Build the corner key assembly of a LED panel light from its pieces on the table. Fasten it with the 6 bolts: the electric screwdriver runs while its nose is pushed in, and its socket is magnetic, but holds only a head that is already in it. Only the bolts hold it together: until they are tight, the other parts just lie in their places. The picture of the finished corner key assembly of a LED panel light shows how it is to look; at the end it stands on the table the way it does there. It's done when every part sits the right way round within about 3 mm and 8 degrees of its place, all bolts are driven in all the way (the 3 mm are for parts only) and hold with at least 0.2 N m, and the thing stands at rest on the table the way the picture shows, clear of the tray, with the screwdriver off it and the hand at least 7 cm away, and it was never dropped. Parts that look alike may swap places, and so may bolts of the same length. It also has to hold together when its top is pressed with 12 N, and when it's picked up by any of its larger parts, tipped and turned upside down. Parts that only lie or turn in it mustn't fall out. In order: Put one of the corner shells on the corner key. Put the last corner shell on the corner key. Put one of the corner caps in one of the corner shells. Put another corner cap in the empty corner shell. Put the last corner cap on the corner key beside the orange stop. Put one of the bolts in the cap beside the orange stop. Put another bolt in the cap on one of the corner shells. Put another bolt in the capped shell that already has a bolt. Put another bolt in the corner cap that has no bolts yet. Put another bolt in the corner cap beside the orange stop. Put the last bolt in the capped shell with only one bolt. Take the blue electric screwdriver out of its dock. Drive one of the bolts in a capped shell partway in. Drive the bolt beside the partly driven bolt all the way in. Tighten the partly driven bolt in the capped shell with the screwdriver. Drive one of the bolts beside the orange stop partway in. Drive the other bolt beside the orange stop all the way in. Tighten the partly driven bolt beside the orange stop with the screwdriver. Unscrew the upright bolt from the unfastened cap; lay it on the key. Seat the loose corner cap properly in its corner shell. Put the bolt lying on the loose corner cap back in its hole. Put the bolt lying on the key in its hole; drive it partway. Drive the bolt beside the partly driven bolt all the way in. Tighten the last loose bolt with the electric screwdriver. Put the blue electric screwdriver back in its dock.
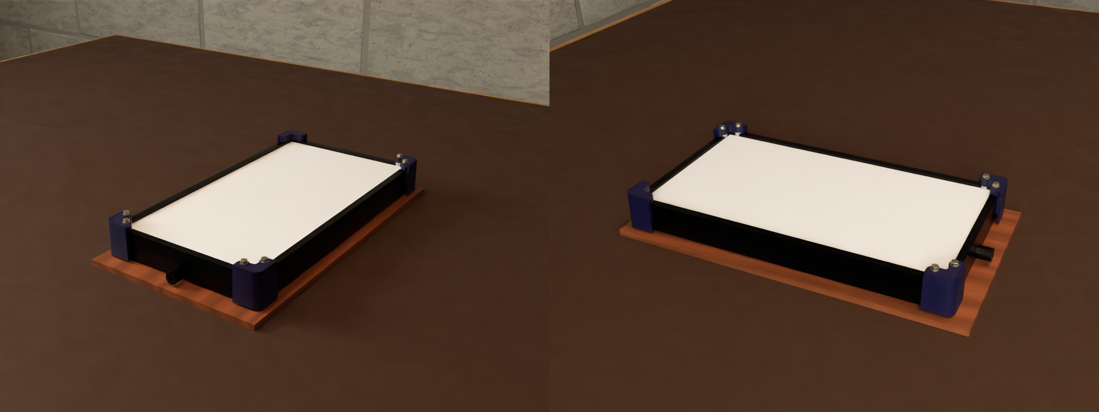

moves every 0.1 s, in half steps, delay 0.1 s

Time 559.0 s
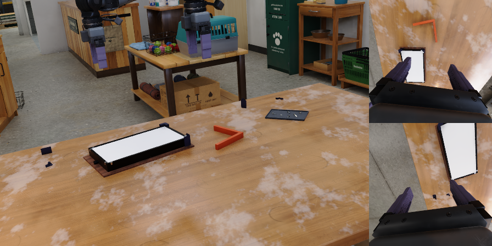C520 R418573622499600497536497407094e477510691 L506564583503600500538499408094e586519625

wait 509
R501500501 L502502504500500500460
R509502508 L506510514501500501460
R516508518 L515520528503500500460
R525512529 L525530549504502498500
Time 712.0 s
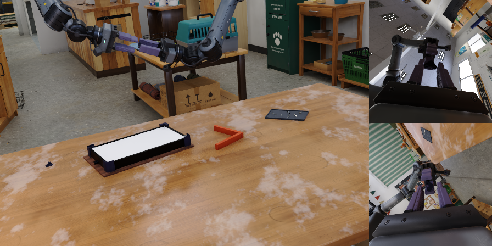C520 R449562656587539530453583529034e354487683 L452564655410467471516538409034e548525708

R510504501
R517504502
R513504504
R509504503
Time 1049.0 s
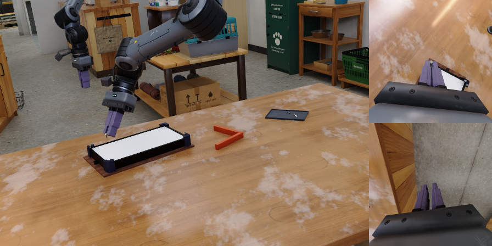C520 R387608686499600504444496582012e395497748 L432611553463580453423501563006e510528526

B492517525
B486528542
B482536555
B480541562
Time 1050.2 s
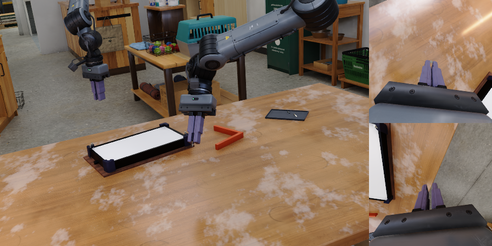C520 R411608637498600504421496561012e400497699 L495611525479580444407501537006e577528523

hold
hold
hold
hold
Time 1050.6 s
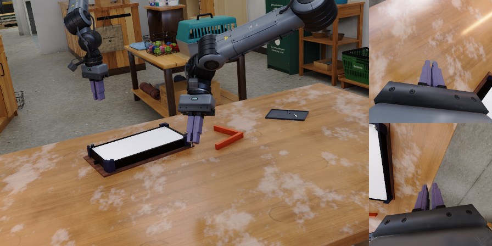C520 R411608637498600503421496561012e400497699 L495611525479580444407501536006e577528523

L500500500
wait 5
R500502494500502500521
R501506482500508500500
R501510462500514500500
R500516442497522500500
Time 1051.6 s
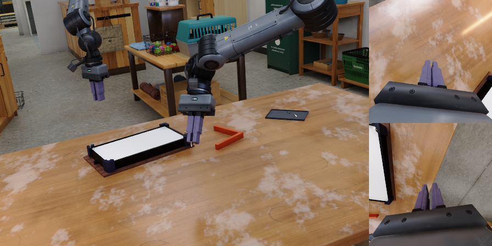C520 R411609635498600503423496563012e399498697 L495612525479580444407501536006e577528523

R500520428497530500500
R501522415499534499500
R504520407499536499500
R507520407499536499500
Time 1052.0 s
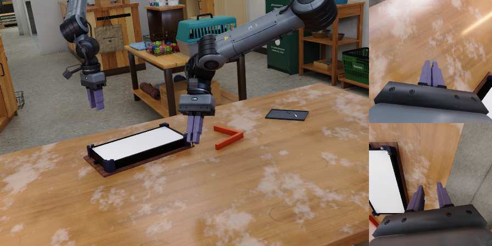C520 R411613616500600502440498580033e399511681 L495612525479580444407501536006e577528523

R511520408500536500500
R512516406500536500500
R514512405500536500500
R518512403500536500500
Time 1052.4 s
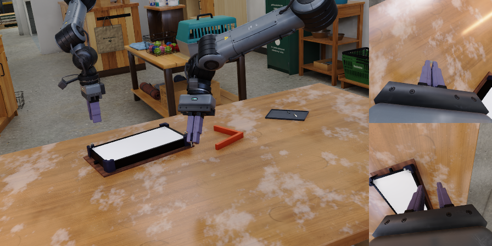C520 R414617595501600501465499594033e402521663 L495611525479580444407501536006e577528523

R523510403501534499500
R529508400501534499500
R530504399500536500500
R532502400501536501500
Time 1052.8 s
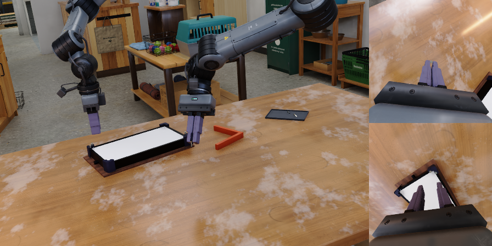C520 R419619573503600502491499600033e409527642 L495611525479580444407501536006e577528523

R533502405501534501500
R538504406501534501500
R537514421501530501500
R524536451500518500500
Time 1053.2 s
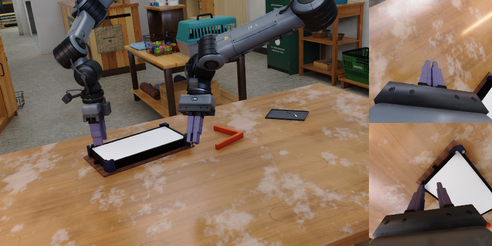C520 R425620554503600502515497599033e418527626 L495611525479580444407501536006e577528523

R510550481500508500500
R500542497
R500526500499500501500
R501514501
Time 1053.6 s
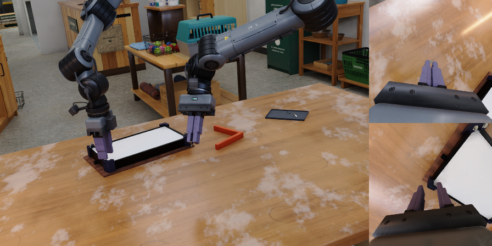C520 R428629548503600503524497597033e427529617 L495612525479580444407501536006e577528523

R501508501
hold
hold
R501500501
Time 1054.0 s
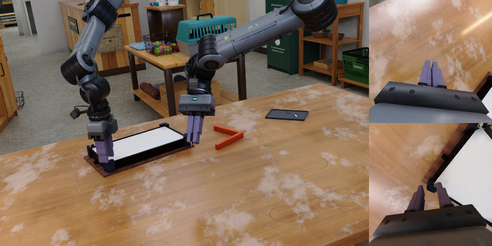C520 R429631548502600502524497597033e427530617 L495611525479580444407501536006e577528523

hold
R500500500
hold
hold
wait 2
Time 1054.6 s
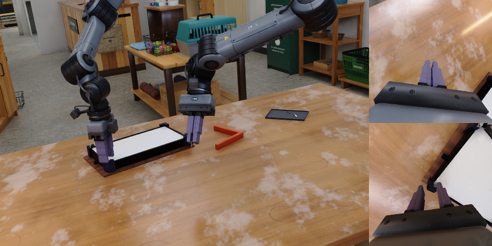C520 R429631548502600502524497597033e427530617 L495611525479580444407501536006e577528523

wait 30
R501502501
R506506503
R507512504
R507512504
R503508503
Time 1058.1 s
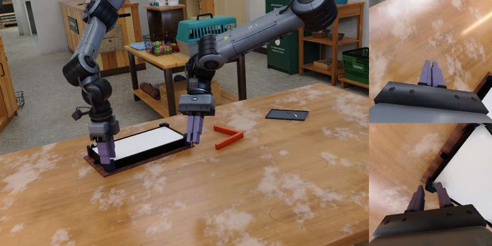C520 R430632549502600502524497597033e427530617 L495611525479580444407501536006e577528523

R499504504
R497502506
R496502504
R496500504
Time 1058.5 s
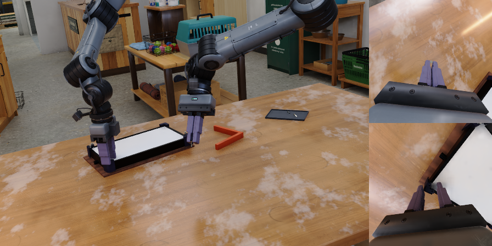C520 R429633549502600502524497597033e427531618 L495611525479580444407501536006e577528523

hold
R497502503
hold
hold
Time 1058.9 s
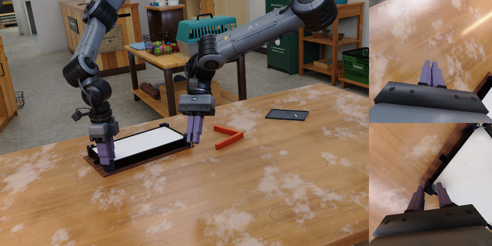C520 R429633550502600502524498597033e427531619 L495611524479580444407501536006e577528523

R500500497
R498498493500500500497
R500498492
hold
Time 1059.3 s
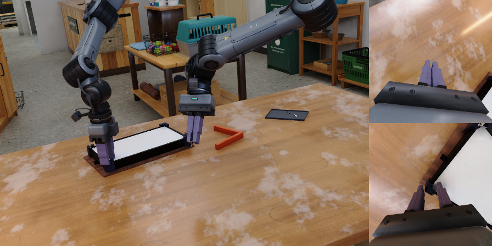C520 R429633549502600502524497597033e427531618 L495611525479580444407501536006e577528523

R500500500
hold
hold
R500500500500500500497
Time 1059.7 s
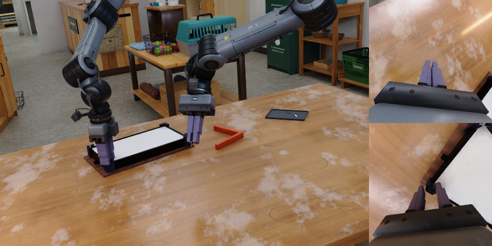C520 R429633549502600502524498597030e428531617 L495611525479580444407501536006e577528523

hold
R500500500500500500497
hold
R500500500500500500497
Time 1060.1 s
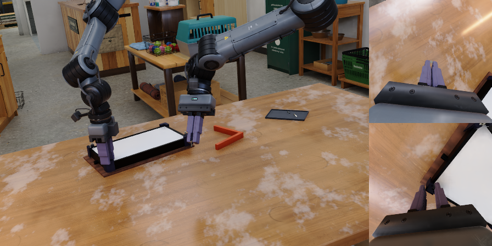C520 R429633549502600502524498597024e428531617 L495611525479580444407501536006e577528523

hold
R500500503500500500497
hold
hold
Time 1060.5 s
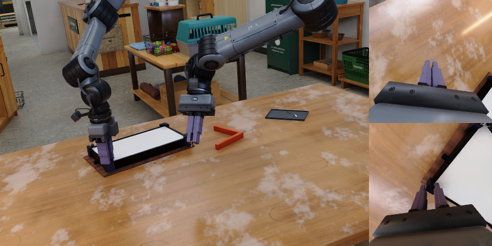C520 R429633548502600502524498597021e427531618 L495611524479580444407501536006e577528523

R500502503503500500497
hold
hold
hold
